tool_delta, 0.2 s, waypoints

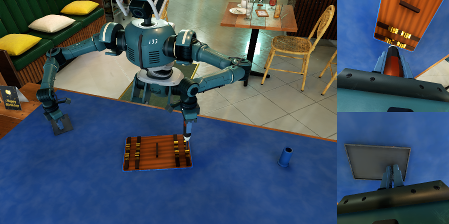R -595 881 951, 3 100 3, 71 0 -70, 6. L 60 740 773, 0 100 0, -17 0 99, 31. Base. Camera 1663, -2 64 76, 100 3 0

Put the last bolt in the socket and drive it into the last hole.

R500500505500500500515 L500500503500500500469
